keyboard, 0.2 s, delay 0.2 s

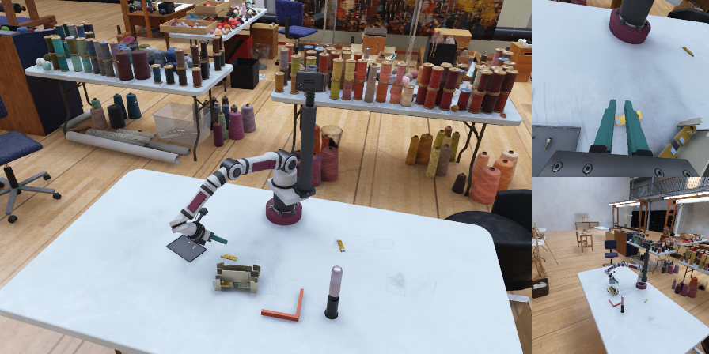R -180 1107 1212, 56 71 43, 74 -20 -64, 15. Camera 1174, 0 55 84, 100 0 0

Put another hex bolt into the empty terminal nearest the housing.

> a8 r1 w1 e16 l2
